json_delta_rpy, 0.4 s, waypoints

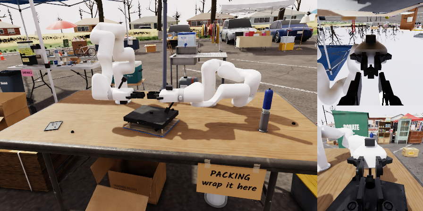R 430 -70 185, 0 100 -2, 100 0 -1, 15. L 429 2 186, 0 -100 -1, 100 0 0, 28. Camera 1441 247 524, -91 -19 -36, -19 98 -5

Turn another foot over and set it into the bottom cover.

{"right": {"position": {"x": 10.7, "y": -26.8, "z": -8.4}, "rotation": {"roll": -25.0, "pitch": -0.1, "yaw": 0.3}, "grip": 0.01}, "left": {"position": {"x": -18.1, "y": 83.0, "z": 6.7}, "rotation": {"roll": 10.7, "pitch": 1.8, "yaw": 0.0}}}
